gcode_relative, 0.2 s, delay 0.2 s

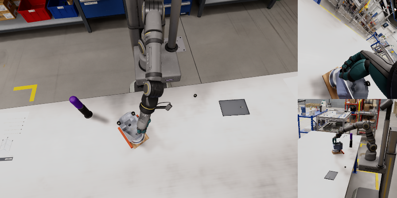R 529 -62 146, 0 0 -100, 80 -60 0, 12, tips 13 23 105, 20 47 105, 6 48 106. Base. Camera 754 -33 870, -46 0 -89, 9 100 -4

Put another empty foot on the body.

G91 G1 X0.1 Y0.3 Z-0.3 A0.0 B0.0 C0.0 S0.1
